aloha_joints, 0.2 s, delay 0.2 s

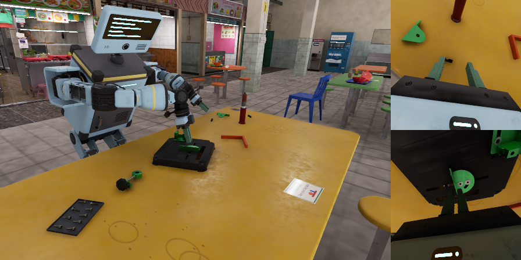R joints 123 6 -94 77 -99 76 -132, 585 47 92, 23 11 -97, -42 91 0, 9. L joints 123 130 -111 141 32 -44 -114, 322 557 85, 68 33 -66, 49 -87 7, 51. Torso joints 338. Base. Camera 1244 -763 529, -57 74 -35, 79 62 3
[2.138, 2.269, -1.939, 2.454, 0.550, -0.769, -1.994, 0.46, 2.140, 0.103, -1.645, 1.348, -1.733, 1.326, -2.298, 0.08, 0.338, 0.000, 0.000, 0.000]

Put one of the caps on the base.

[2.202, 2.298, -2.151, 2.344, 0.343, -0.615, -2.043, 0.46, 2.129, 0.100, -1.665, 1.341, -1.731, 1.304, -2.299, 0.09, 0.348, 0.000, 0.000, 0.000]
